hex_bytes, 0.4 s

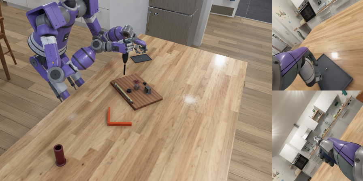R 39 640 1288, 83 -8 55, 54 -6 -84, 0, tips 65 95 80, 21 37 77, 5 34 74, -11 32 72. L 109 919 1652, 6 100 2, -97 7 -22, 2, tips 17 -34 106, 18 -59 108, 6 -43 74, -10 -40 66. Base. Camera 1717, 5 62 79, 100 -8 0

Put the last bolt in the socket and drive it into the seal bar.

800800800800800800FFF8008008008008008008008008008008008007F27FC7DD80A813973FC1800800800800800800800800800800800800800800800
